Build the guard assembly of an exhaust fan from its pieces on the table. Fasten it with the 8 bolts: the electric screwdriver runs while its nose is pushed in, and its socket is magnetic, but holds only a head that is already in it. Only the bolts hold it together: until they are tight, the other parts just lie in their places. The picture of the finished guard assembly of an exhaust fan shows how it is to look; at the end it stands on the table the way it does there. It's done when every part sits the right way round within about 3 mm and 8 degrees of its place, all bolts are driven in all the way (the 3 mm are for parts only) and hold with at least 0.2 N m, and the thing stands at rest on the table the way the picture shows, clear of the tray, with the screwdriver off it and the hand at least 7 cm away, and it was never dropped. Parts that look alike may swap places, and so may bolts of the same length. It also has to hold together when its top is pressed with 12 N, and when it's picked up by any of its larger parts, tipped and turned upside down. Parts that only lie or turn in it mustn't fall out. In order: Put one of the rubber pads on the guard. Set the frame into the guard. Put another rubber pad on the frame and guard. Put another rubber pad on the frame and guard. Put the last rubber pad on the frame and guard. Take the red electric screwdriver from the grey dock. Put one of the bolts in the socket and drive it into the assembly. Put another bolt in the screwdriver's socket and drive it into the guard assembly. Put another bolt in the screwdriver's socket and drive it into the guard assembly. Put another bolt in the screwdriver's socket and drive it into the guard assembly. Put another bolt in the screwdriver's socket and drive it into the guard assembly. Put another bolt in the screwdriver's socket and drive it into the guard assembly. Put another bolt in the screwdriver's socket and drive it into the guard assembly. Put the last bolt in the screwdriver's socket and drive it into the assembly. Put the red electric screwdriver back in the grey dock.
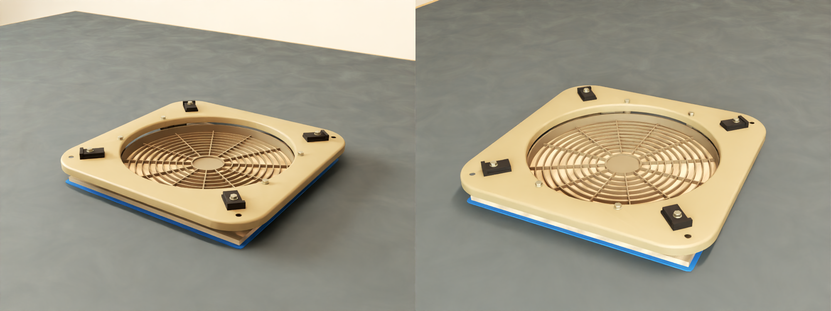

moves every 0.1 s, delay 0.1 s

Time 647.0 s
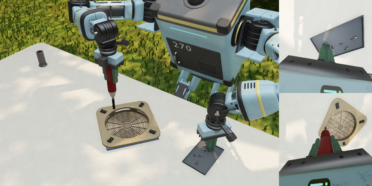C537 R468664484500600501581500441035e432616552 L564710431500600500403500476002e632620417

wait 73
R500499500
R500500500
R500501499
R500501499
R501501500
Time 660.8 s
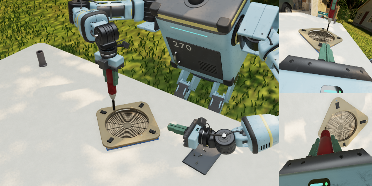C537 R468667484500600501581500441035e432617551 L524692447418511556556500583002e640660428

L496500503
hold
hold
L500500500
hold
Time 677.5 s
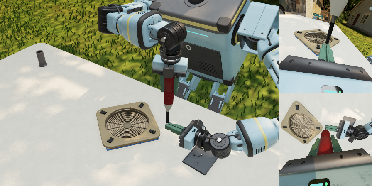C537 R523652447500600501599500488035e471607502 L523693448420510559559500581002e638660428

R500501500499459500500 Le499501499
R500500500499463500500 L500498500
R499499500499470500500
R500504501500482499500
R500501500500496500500
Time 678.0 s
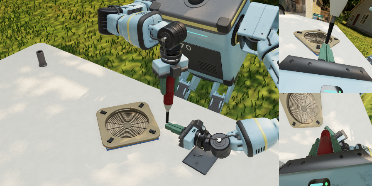C537 R523652447499600500589500546035e471608502 L523693447420509559559500581002e638660428

R501501500500504500500
R501501499500506500500
R500501499500504500500
hold
hold
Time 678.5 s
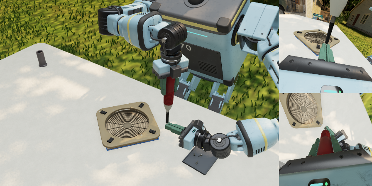C537 R523652447499600501591501541035e471608502 L523693447420509559559500581002e638660428

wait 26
R500500500
R500500500499503500500
R500500500500510500500
R500500500500518500500
R500500500499526500500
R500500500499533500500
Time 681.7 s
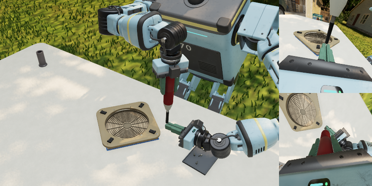C537 R523652447499600501598501522035e471607502 L523693448420509559559500581002e638660428

R500500500500538500500e499495501
R501500500500539500500 Le500500500
R500500500500539500500e500494502
R501501501500536499500
R500495500499527500500
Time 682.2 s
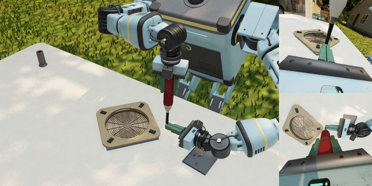C537 R523653447500600501588501453035e471605503 L523693448420509559559500581001e638661427

R500500500500516500500
R500501500500503500500
R500500500500496500500
R500500500500495500500
R500500500500496500500
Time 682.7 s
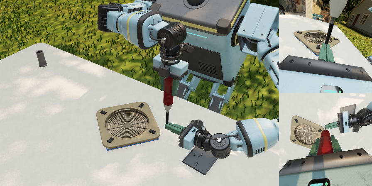C537 R523652447500600501579501439035e471605503 L523692447420509559559500581002e638661427

hold
hold
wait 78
L500500500500500500514
L500500500500500500511
hold
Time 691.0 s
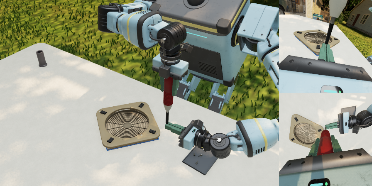C537 R523653447500600501581501441035e471605503 L523692447420509559559500581014e638661427

hold
L501500500
R500497501 L505500498
R499495502 L510500495499500498500
R495491507 L517500490495501493500
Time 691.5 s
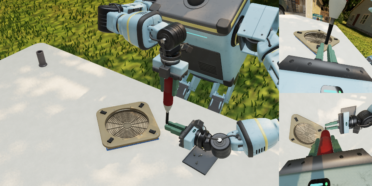C537 R523652447500600501581501441035e471605503 L524692447420510559559500581013e640660427

R490489513 L524501486491502488500
R482489521 L527503486486503482500
R474491528 L528505488482504476500
R469494533 L526506488480503474500
R467498536e464500533 L524507489479503474497
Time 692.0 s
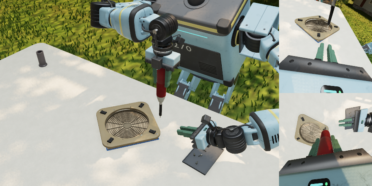C537 R514648458500600500581500441035e458604513 L538694440432548555563500578013e647640424

R466502537 L524507489479504474500e494465492
R467506537 L524507488479504474500
R468509537 L524507488478504474500
R469513536 L524508489478504475500
R473517531e477510536 L523509488478503476500
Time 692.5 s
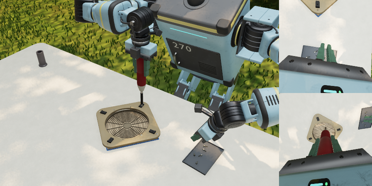C537 R496651478500600500581500441035e440608534 L551698433468590529568500573009e642626420

R478519525 L521511488479503477500
R484517517 L516511491484503482500
R491515511 L512511495489502488500
R496507505 L506505497494501494500
hold
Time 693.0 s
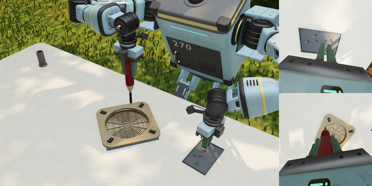C537 R487661489500600501581501441035e434613545 L560703428499600500571500571009e632621417

hold
hold
hold
hold
hold
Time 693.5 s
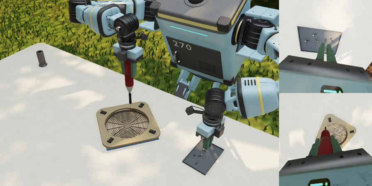C537 R486661489500600501581501441035e434613545 L560703428500600500571500571009e631621417

hold
hold
hold
hold
hold
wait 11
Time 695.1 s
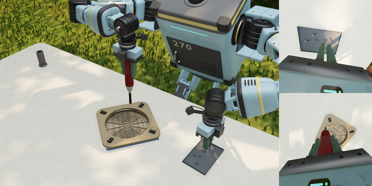C537 R486661489500600501581501441035e434613545 L560703428500600500571500571009e631621417

hold
hold
hold
hold
hold
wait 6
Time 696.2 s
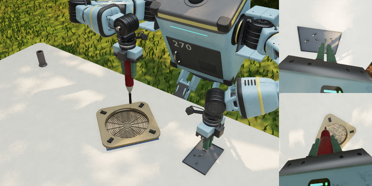C537 R486661489500600501581501441035e434613545 L560703428500600500571500571009e631621417

hold
hold
hold
hold
hold
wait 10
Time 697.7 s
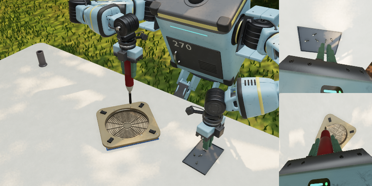C537 R486661489500600501581501441035e434613545 L560703428500600500571500571009e631621417

hold
hold
hold
hold
hold
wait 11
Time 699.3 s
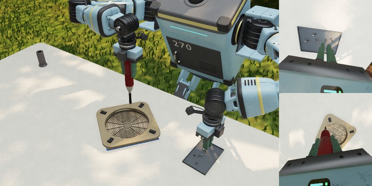C537 R486661489500600501581501441035e434613545 L560703428500600500571500571009e631621417

hold
hold
hold
hold
hold
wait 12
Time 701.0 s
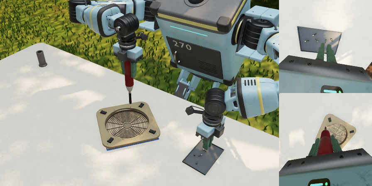C537 R486661489500600501581501441035e434613545 L560703428500600500571500571009e631621417

hold
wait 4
R500500500 L501502500
R500503500 L501505500
R500504500 L500508500
R500503500 L500510500
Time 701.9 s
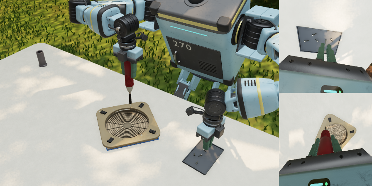C537 R486662489500600501581501441035e434614545 L560705428500600500571500571009e631622417

R500502500 L500511500
R500502501 L500510500
R501502501 L500507500
R501502500 L500504500
R500501500
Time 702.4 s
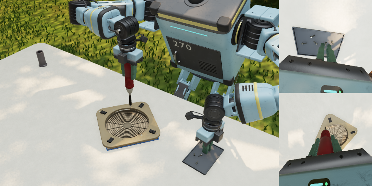C537 R487664489500600501581501441035e434615545 L560710428500600500571500571009e630624417

hold
hold
L500500501500500500491
hold
hold
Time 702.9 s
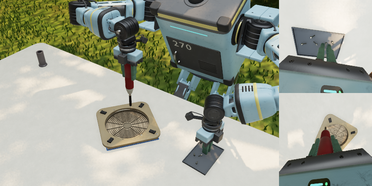C537 R486664489500600501581501441035e434615545 L560710428500600500571500571002e630624417

hold
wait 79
R500500500
R500501500
R500501500
R500501500
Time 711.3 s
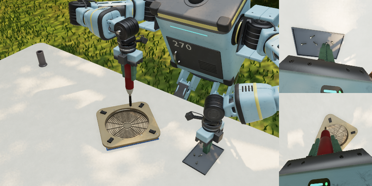C537 R486665489500600501581501441035e434616545 L560710428500600500571500571002e630624417

hold
R500500500
hold
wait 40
L499499500
R500503500 L498494501502499502500
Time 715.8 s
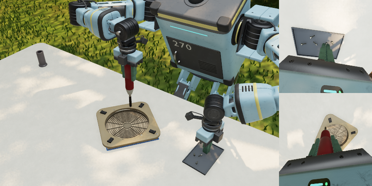C537 R486665489500600501581501441035e434616545 L560710428500600500571500571002e630624417

R500505500 L495488504504497505500
L490483509508493509500
R500503500 L486482512512489514500
R499503500 L482485513514486519500
L480489514515485522500e527507509
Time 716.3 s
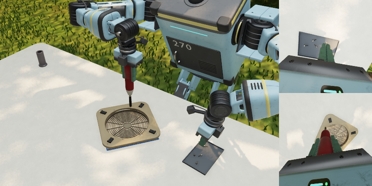C537 R486666489500600501581501441035e434616545 L554702433478596515559501581002e639625419

R500503500 L478492515515485524500
R500503500 L478493515513485525500
L478493514511485525500
L478493511510485525500
L481494509507487522500
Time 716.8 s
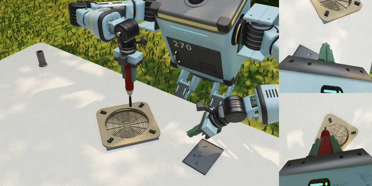C537 R486666489500600501581501441035e434616545 L542697441433571523533501594002e651632425

R499504500 L483495507505489519500
L485495507505490517500
L488497506503492514500
R500503500 L490497504502494512500
L491497503502494511500
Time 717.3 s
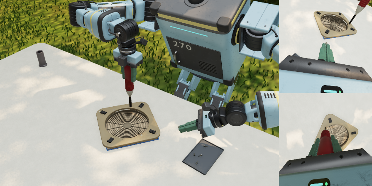C537 R486667489500600501581501441035e434617545 L534695444412546514517501599002e655643429

L491498503501494510500
L491498503501494510500
L489497503501494512500
L488497503501493513500
R500503500 L487498503501492513500
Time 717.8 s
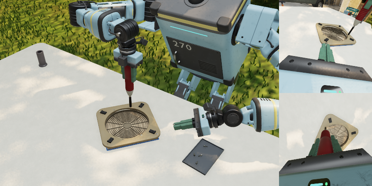C537 R486667489500600501581501441035e434617545 L529693447404526505505500600002e657664441

L487499502500492512500
L488499502500493511500
R500503500 L489498502500494509500
hold
R500504500
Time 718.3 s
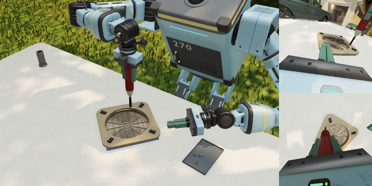C537 R486667489500600501581501441035e434617545 L523692448401509494494500600002e655683457

hold
hold
hold
hold
hold
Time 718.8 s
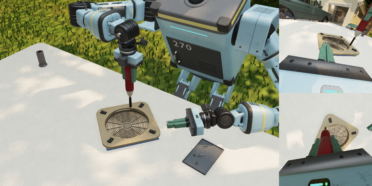C537 R486667489500600501581501441035e434617545 L523692448401509494494500600002e655683457

R500503500
hold
hold
R500503500
hold
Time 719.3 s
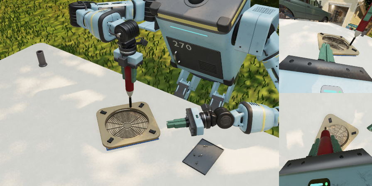C537 R486667489500600501582501442035e434617544 L523692448401509494494500600002e655683456

R500503500
L499501500
hold
L500500500
hold
hold
